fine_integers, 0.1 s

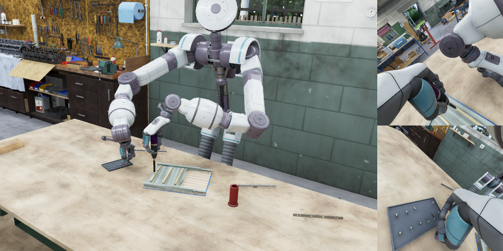R 683 -177 779, 0 0 -100, -93 -36 0, 0, tips 24 43 133, 27 73 135, 8 55 93. L 714 37 933, -3 2 -100, -98 21 3, 23, tips 21 -30 152, 34 -73 154, 9 -75 155. Base. Camera 1916 1053 1608, -78 -53 -33, -56 82 3
68317,-17670,77869,-25938,17703,6,0,2400,4343,13286,2685,7293,13528,839,5456,9256,71389,3668,93291,19659,-24327,-531,2330,2144,-3045,15243,3402,-7347,15398,900,-7484,15454,0,0,0

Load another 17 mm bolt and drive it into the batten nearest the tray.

68300,-17676,77885,-25938,17702,6,44,2407,4408,13319,2687,7243,13528,832,5472,9263,71392,3667,93991,19667,-24335,-513,837,2362,-6647,13944,3020,-5835,14796,728,-5521,14475,6,8,0
